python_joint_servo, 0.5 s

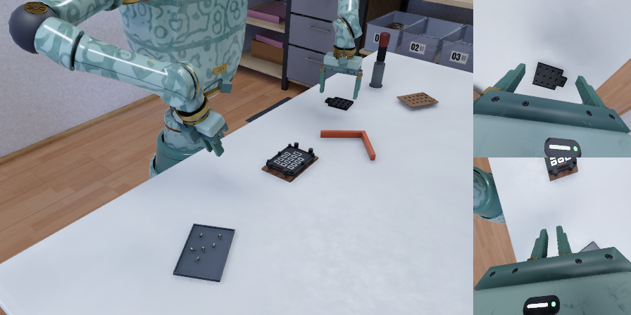R joints 86 72 -100 109 -96 68 -80, 412 -294 900, 0 42 -91, 100 0 0, 18. L joints 88 62 -115 114 -130 73 -37, 388 308 822, 0 0 -100, -96 -26 0, 100. Torso joints 333. Base. Camera 1021 -900 1446, -55 62 -55, 75 67 0
right.servo_j([1.497, 1.265, -1.739, 1.910, -1.678, 1.188, -1.394])
right.gripper.move(0.018)
left.servo_j([1.533, 1.086, -2.002, 1.991, -2.264, 1.278, -0.651])
left.gripper.move(0.100)
torso.move(0.333)
base.move(0.000, 0.000, 0.000)

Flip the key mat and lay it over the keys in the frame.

right.servo_j([1.498, 1.265, -1.739, 1.910, -1.679, 1.188, -1.393])
left.servo_j([1.530, 1.098, -2.004, 1.990, -2.265, 1.273, -0.660])
